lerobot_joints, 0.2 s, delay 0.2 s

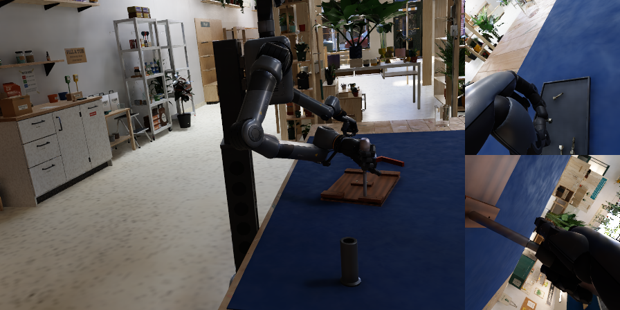R joints -27 39 -37 118 -65 -80 21, 347 -356 142, 10 -96 -26, 99 13 -9, 0, tips 66 96 78, 24 34 79, 6 29 69, -12 26 64. L joints -14 66 -22 92 18 -36 73, 449 551 28, 0 0 -100, -83 -55 0, 0, tips 17 -41 107, 24 -51 109, 6 -44 68, -13 -42 60. Torso joints 726. Base. Camera 38 -1691 576, -10 96 -25, 99 7 -11
{"right_j1.pos": -27.5, "right_j2.pos": 38.9, "right_j3.pos": -37.0, "right_j4.pos": 117.7, "right_j5.pos": -64.6, "right_j6.pos": -80.4, "right_j7.pos": 21.4, "right_grip.pos": 0, "right_thumb_x.pos": 66.0, "right_thumb_y.pos": 96.2, "right_thumb_z.pos": 78.4, "right_index_x.pos": 23.5, "right_index_y.pos": 34.0, "right_index_z.pos": 79.5, "right_middle_x.pos": 5.6, "right_middle_y.pos": 28.6, "right_middle_z.pos": 68.7, "right_ring_x.pos": -11.8, "right_ring_y.pos": 25.5, "right_ring_z.pos": 63.6, "left_j1.pos": -14.0, "left_j2.pos": 66.1, "left_j3.pos": -22.3, "left_j4.pos": 92.3, "left_j5.pos": 18.0, "left_j6.pos": -36.5, "left_j7.pos": 72.8, "left_grip.pos": 0, "left_thumb_x.pos": 16.7, "left_thumb_y.pos": -40.7, "left_thumb_z.pos": 106.7, "left_index_x.pos": 24.3, "left_index_y.pos": -51.4, "left_index_z.pos": 108.5, "left_middle_x.pos": 5.6, "left_middle_y.pos": -44.1, "left_middle_z.pos": 67.7, "left_ring_x.pos": -13.4, "left_ring_y.pos": -41.5, "left_ring_z.pos": 60.5, "t1.pos": 726.1, "forward.pos": 0.0, "left.pos": 0.0, "turn_left.pos": 0.0}

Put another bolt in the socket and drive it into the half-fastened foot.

{"right_j1.pos": -20.1, "right_j2.pos": 33.4, "right_j3.pos": -40.5, "right_j4.pos": 112.1, "right_j5.pos": -64.9, "right_j6.pos": -86.2, "right_j7.pos": 6.1, "right_grip.pos": 0, "right_thumb_x.pos": 67.2, "right_thumb_y.pos": 95.3, "right_thumb_z.pos": 79.1, "right_index_x.pos": 23.6, "right_index_y.pos": 34.9, "right_index_z.pos": 72.5, "right_middle_x.pos": 5.6, "right_middle_y.pos": 31.7, "right_middle_z.pos": 60.8, "right_ring_x.pos": -11.9, "right_ring_y.pos": 28.7, "right_ring_z.pos": 56.8, "left_j1.pos": -14.0, "left_j2.pos": 66.6, "left_j3.pos": -22.2, "left_j4.pos": 92.8, "left_j5.pos": 18.6, "left_j6.pos": -36.8, "left_j7.pos": 72.6, "left_grip.pos": 0, "left_thumb_x.pos": 17.8, "left_thumb_y.pos": -42.9, "left_thumb_z.pos": 105.8, "left_index_x.pos": 24.4, "left_index_y.pos": -48.5, "left_index_z.pos": 106.3, "left_middle_x.pos": 5.6, "left_middle_y.pos": -44.1, "left_middle_z.pos": 67.6, "left_ring_x.pos": -13.2, "left_ring_y.pos": -41.6, "left_ring_z.pos": 60.4, "t1.pos": 726.0, "forward.pos": 0.0, "left.pos": 0.0, "turn_left.pos": 0.0}
